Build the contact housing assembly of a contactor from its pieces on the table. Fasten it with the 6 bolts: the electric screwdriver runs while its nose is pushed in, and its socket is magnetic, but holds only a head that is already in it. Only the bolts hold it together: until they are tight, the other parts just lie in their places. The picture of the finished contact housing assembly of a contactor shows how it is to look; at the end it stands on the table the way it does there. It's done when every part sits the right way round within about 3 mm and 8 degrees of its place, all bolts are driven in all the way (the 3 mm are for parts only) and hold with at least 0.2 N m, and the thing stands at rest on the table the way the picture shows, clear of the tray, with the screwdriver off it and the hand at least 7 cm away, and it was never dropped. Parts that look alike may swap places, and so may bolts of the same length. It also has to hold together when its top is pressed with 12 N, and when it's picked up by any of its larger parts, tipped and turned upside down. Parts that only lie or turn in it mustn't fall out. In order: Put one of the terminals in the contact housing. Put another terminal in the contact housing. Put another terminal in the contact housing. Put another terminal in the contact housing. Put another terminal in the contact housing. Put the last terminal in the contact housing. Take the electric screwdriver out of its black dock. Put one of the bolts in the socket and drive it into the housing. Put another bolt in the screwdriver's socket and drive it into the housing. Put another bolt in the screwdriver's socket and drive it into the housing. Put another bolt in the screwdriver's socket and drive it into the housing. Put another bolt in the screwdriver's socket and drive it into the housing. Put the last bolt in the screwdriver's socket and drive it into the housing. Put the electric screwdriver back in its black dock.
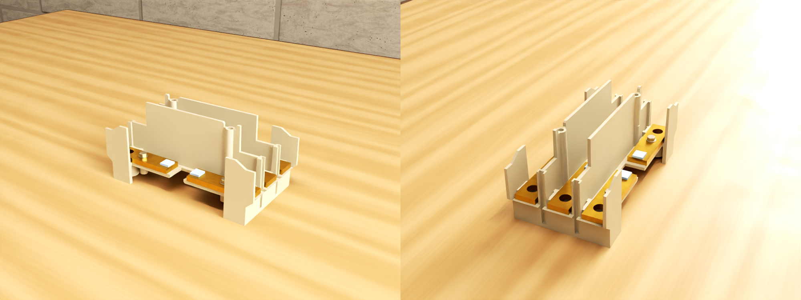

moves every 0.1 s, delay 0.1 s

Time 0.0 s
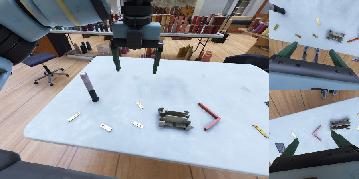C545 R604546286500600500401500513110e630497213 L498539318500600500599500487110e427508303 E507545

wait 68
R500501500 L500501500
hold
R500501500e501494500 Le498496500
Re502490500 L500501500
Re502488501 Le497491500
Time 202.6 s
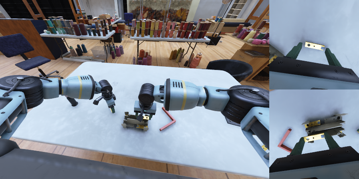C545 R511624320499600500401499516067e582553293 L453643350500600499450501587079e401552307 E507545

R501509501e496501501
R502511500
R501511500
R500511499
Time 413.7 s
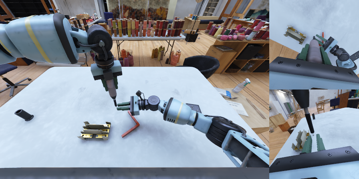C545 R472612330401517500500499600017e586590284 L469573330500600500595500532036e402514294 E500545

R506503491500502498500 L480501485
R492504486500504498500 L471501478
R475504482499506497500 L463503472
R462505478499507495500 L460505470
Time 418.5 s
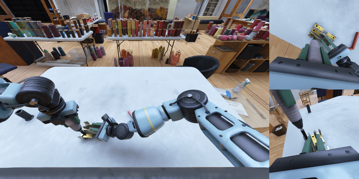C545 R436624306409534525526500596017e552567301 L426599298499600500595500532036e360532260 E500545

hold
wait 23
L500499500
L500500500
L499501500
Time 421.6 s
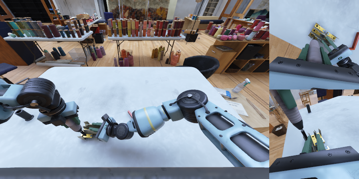C545 R436624306409534525526500596017e552567301 L425600298500600500595500532036e360533260 E500545

hold
hold
L500499500
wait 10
R501501500 L500499500
R501502500 L500501500
R501503500 L500504500
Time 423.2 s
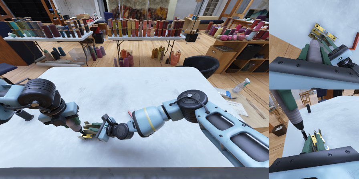C545 R436624306409534525526500596017e552567301 L425601298500600500595500532036e360533260 E500545

L500505499
L500505500
L499505500
L499505500
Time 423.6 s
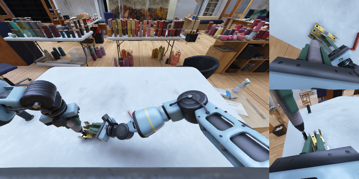C545 R436624306409534525526500597017e552568301 L425603299500600501595500532036e360534260 E500545

L499505499
hold
L500504500
hold
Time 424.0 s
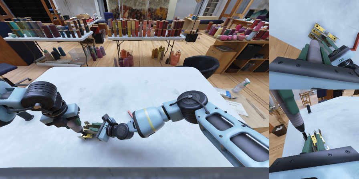C545 R436624306409533525526500597017e552568301 L425603299500600501595500532036e360534260 E500545

hold
L499504500
hold
L500504500
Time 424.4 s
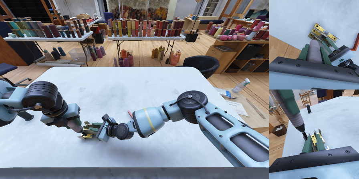C545 R436624306409533525526500597017e552568301 L425604299500600500595500532036e360534261 E500545

hold
hold
hold
hold
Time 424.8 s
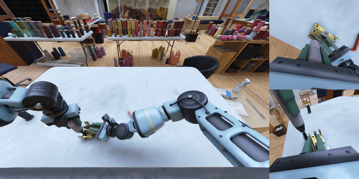C545 R436624306409533525526500597017e552568301 L425604299499600500595501532036e360534261 E500545

L499504500
hold
hold
hold
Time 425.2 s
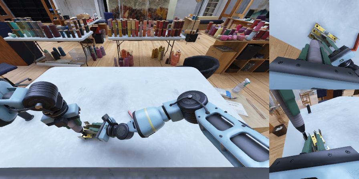C545 R436624306409533525526500597017e552568301 L425604299500600500595500532036e360534261 E500545

L500504500
hold
L499504499
L499504499
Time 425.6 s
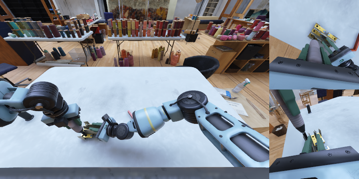C545 R436624306409533525526500597017e552568301 L425604299499600500595501532036e360534261 E500545

hold
hold
hold
hold
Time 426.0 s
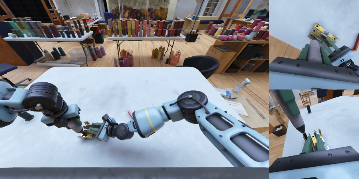C545 R436624306409533525526500597017e552568301 L425604299500600500595500532036e360534261 E500545

hold
hold
hold
hold
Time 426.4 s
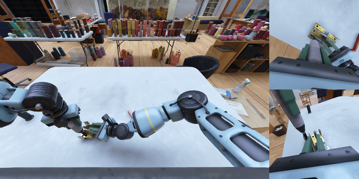C545 R436624306409534525526500597017e552568301 L425604299500600500595500533036e360534261 E500545

hold
hold
hold
hold
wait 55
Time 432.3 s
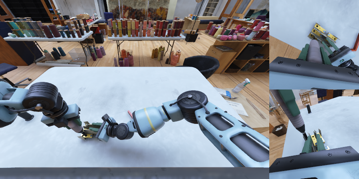C545 R436624306409534525526500597017e552568301 L425604299500600500595500532036e360534261 E500545

hold
hold
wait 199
L500502500
L500500500
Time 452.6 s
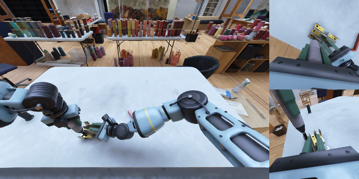C545 R436624306409534525526500597017e552568301 L425604299500600500595500532036e360534261 E500545

L500497500
L500491499
L499484499
R500500501 L500474499e499489496
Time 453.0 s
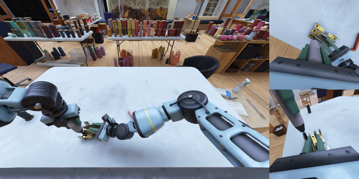C545 R436624306409534525526500597017e553567301 L425604298500600500595500532036e360534260 E500545

R500497501 L501469499
R500491500 L502467500
R500486499 L501470500
R499485500 L501476500
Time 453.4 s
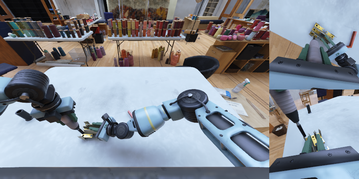C545 R436623306409534524526500597017e552566301 L425593298500600500595500532036e360530259 E500545

R500489500e498487505 L500484500
R500494500 L500491500e500495499
hold
hold
